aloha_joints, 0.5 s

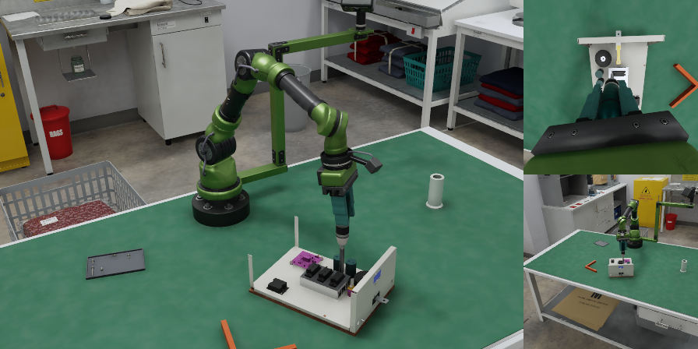R joints -22 27 -18 79 -10 80 124, 488 97 211, 13 8 -99, 58 -81 1, 30. Camera 1417 -569 905, -79 40 -46, 47 88 -4
[-0.385, 0.472, -0.312, 1.384, -0.171, 1.395, 2.164, 0.32]

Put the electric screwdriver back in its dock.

[-0.383, 0.453, -0.317, 1.339, -0.207, 1.472, 2.142, 0.00]
